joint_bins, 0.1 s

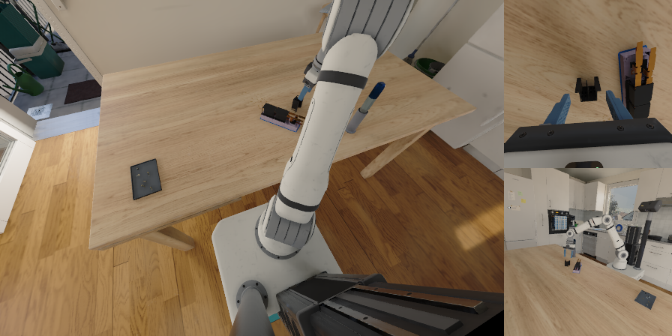R joints 39 27 93 15 56 101, 530 -325 857, 19 12 -98, -52 85 0, 62. Torso joints 322. Base. Camera -13 126 1338, 48 -18 -86, -35 -94 0

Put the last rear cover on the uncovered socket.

119 133 119 106 139 147 133 128 128 128 128
